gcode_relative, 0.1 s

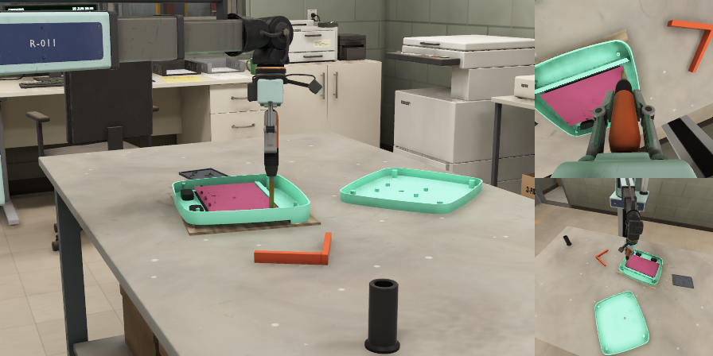R 707 203 164, -7 -12 -99, -43 -89 14, 30. Base. Camera 56 -1239 473, 40 89 -23, 91 -41 -1

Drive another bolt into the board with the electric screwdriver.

G91 G1 X0.0 Y0.0 Z0.0 A0.0 B0.0 C0.0 S19.9
